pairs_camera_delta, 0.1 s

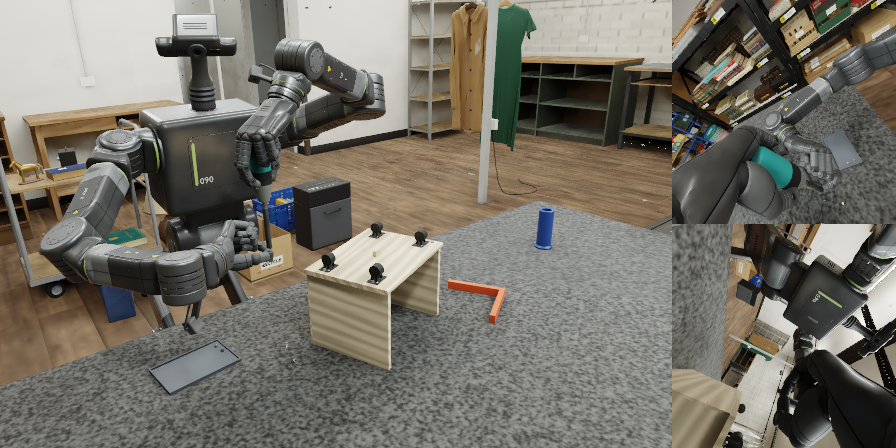R -121 47 983, 87 -6 50, -48 -36 80, 0, tips 18 39 107, 19 51 108, 6 45 63, -10 43 56, -22 42 51. L -133 -83 928, 4 94 35, 63 -30 72, 29, tips 15 -24 124, 24 -68 126, 6 -68 126, -10 -43 56, -22 -41 51. Base. Camera 600, -4 -93 -35

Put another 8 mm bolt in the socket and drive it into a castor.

R: position x=+0 y=+0 z=+0 thumb thumb_x=-1 thumb_y=+13 thumb_z=-7 index index_x=+4 index_y=-16 index_z=-14 middle middle_x=+0 middle_y=+0 middle_z=+0 ring ring_x=+0 ring_y=+0 ring_z=+0 little little_x=+0 little_y=+0 little_z=+0 | L: position x=-1 y=-2 z=+0 rotation rx=-0.3 ry=+1.9 rz=+0.8 grip=-15 thumb thumb_x=+3 thumb_y=-26 thumb_z=-8 index index_x=-2 index_y=+14 index_z=-4 middle middle_x=+0 middle_y=+12 middle_z=-5 ring ring_x=+0 ring_y=+0 ring_z=+0 little little_x=+1 little_y=+1 little_z=+1 | base forward=+0 left=+0 turn_left=+0.0
